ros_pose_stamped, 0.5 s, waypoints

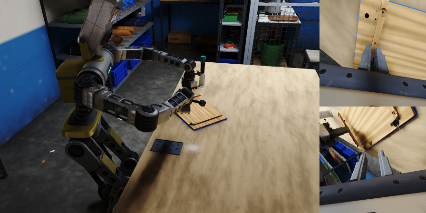R 474 21 138, 1 71 -71, 0 -71 -71, 26. L 521 291 48, 0 0 -100, 47 -88 0, 9. Base. Camera 392 -1236 888, -3 86 -51, 100 2 -4
right_pose: {position: {x: 0.4742, y: 0.0207, z: 0.1382}, orientation: {x: -0.924, y: 0.001, z: -0.004, w: 0.383}}
right_gripper: {position: 0.0262}
left_pose: {position: {x: 0.5211, y: 0.2912, z: 0.0479}, orientation: {x: -0.970, y: -0.242, z: 0.000, w: 0.000}}
left_gripper: {position: 0.0094}
base: {forward: 0.0000, left: 0.0000, turn_left: 0.000}

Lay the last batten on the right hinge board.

right_pose: {position: {x: 0.4742, y: 0.0206, z: 0.1381}, orientation: {x: -0.924, y: 0.001, z: -0.003, w: 0.383}}
left_pose: {position: {x: 0.5034, y: 0.2903, z: 0.0319}, orientation: {x: -0.970, y: -0.242, z: 0.001, w: 0.000}}
left_gripper: {position: 0.0046}
base: {forward: 0.0000, left: -0.0001, turn_left: 0.000}
